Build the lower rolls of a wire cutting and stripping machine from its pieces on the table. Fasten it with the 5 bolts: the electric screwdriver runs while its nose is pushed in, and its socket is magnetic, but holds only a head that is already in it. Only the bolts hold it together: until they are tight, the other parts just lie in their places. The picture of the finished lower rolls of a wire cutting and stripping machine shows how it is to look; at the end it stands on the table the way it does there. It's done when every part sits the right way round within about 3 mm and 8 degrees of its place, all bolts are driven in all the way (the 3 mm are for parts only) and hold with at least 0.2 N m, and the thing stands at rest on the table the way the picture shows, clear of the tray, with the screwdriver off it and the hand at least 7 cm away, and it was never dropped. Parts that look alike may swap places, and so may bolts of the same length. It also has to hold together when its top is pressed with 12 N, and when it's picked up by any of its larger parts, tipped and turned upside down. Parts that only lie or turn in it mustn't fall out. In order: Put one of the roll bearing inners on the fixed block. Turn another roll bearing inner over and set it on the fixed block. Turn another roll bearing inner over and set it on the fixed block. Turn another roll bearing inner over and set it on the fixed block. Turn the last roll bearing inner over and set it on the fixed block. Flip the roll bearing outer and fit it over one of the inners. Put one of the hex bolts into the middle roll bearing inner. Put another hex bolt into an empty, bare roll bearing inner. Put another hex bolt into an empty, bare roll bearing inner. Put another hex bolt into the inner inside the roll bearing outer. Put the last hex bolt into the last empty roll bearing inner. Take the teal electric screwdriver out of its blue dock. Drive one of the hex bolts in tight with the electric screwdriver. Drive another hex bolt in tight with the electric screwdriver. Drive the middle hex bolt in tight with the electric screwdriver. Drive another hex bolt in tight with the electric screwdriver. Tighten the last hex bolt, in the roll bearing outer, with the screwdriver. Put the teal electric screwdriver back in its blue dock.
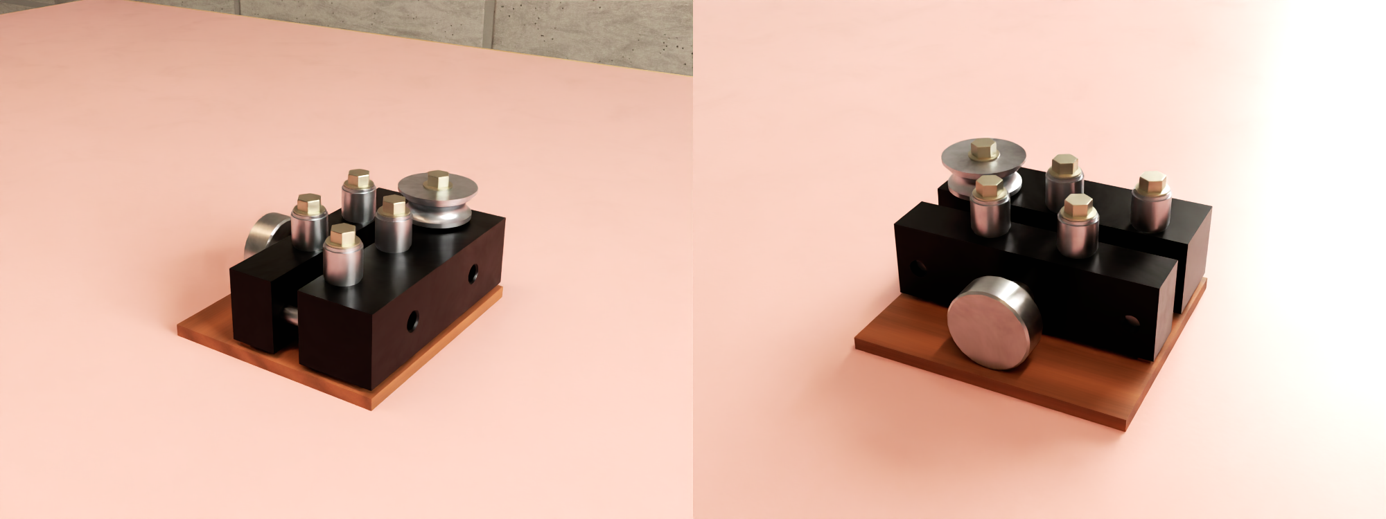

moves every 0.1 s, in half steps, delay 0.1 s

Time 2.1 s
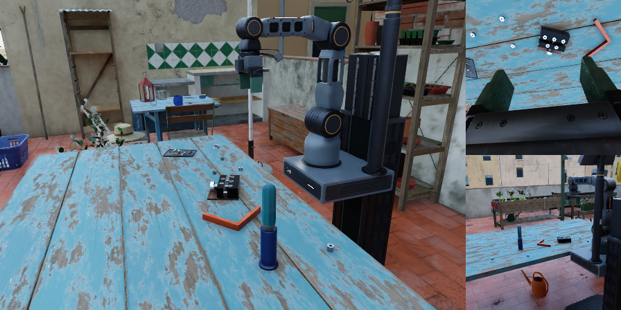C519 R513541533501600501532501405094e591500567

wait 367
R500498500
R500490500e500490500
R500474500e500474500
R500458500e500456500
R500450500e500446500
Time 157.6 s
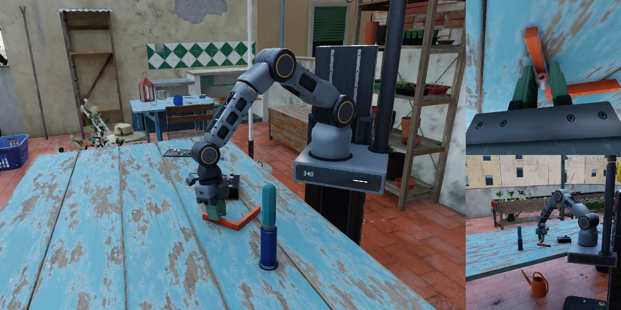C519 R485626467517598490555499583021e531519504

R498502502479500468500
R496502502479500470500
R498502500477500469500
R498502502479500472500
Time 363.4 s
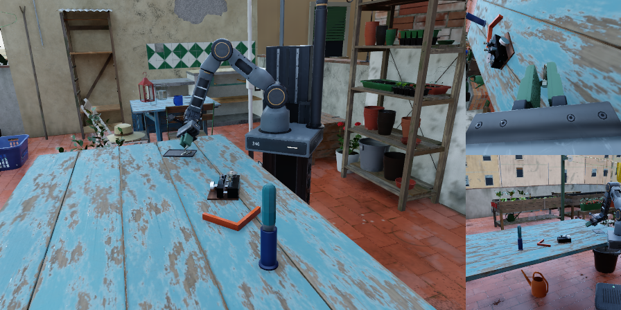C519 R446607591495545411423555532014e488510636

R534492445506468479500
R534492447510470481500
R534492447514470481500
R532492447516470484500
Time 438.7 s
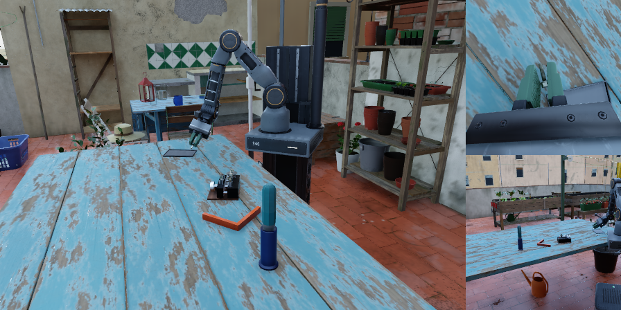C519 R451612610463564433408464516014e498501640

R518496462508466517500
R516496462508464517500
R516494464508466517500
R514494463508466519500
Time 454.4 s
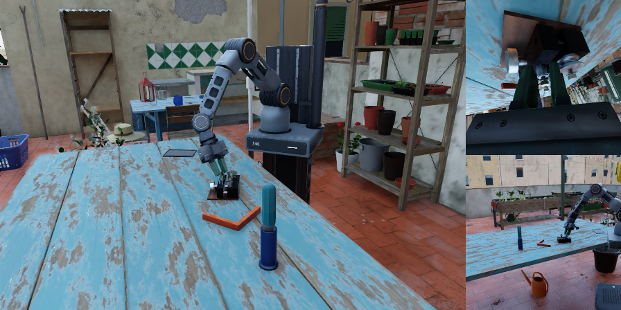C519 R486616527536584460587486548020e507510589

R502448500504502500503
R499426508508508501500
R494410519514514502508
R488408537516520504500
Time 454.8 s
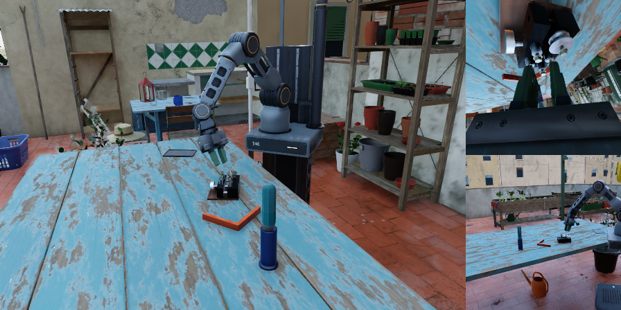C519 R486603528534586462589485544020e511505593

R482416554520522504514
R478426572522524504500
R477442584524526505506
R478456592524526505500
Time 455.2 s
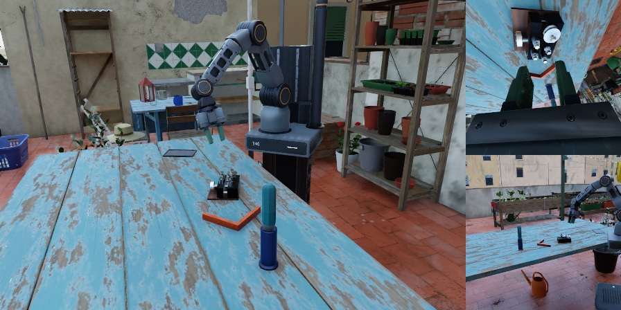C519 R482587540525592469595483527038e519494604

R475466598526528503506
R473470598526528503500
R471472597526528505506
R472474595526528505500
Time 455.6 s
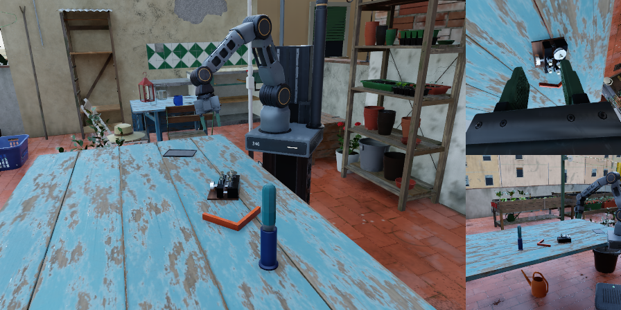C519 R477579560517597481599483504050e525489614

R471474597526528505500
R471472599526528505500
R473470602526528505500
R475470604526528505500
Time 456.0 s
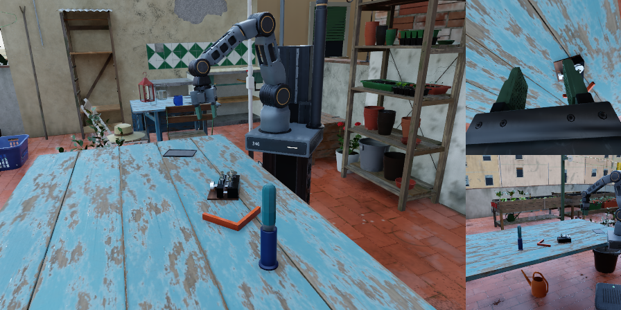C519 R471573580511599496598488482052e530486622

R475472604524526505506
R475474602522524504500
R476484594520520502500
R479498578516514502500
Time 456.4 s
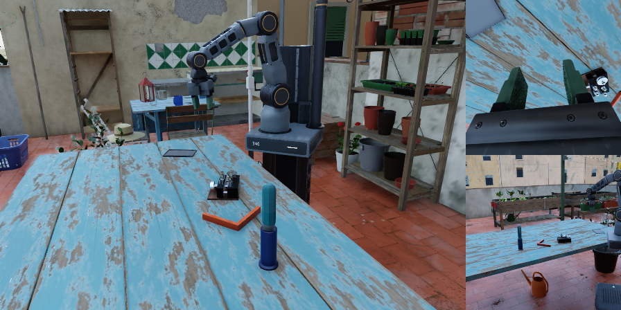C519 R466567601508599509593496463052e534484627

R484510559512510501500
R490518535506508501497
R496520518504504500500
hold
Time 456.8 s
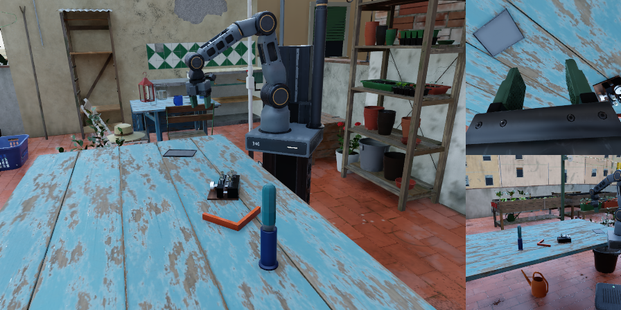C519 R463569612508599515590499456057e533485628

hold
hold
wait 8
R500500498 B500500503
R503500492500498500500 B500500513
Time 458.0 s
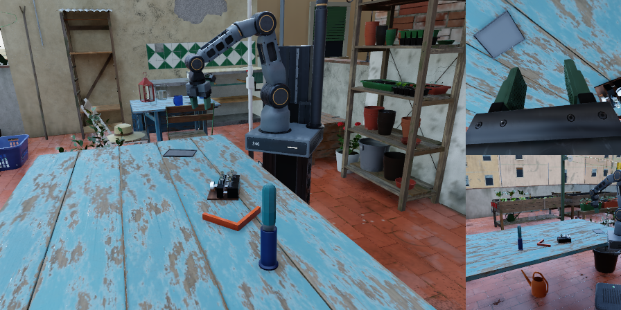C519 R463570612508598516590500456055e532485628

R506500481500494500500 B500500529
R514500467500490500500 B500500545
R518500462500488500500 B500500557
R520500464500488500500 B500500566
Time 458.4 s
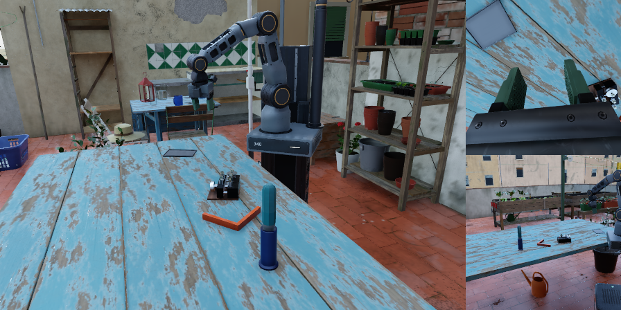C519 R467570602506598517594500466055e534485626

R519500470500490500500 B500500573
R517500476500492500500 B500500577
R514500485500494500500 B500500577
B500500573
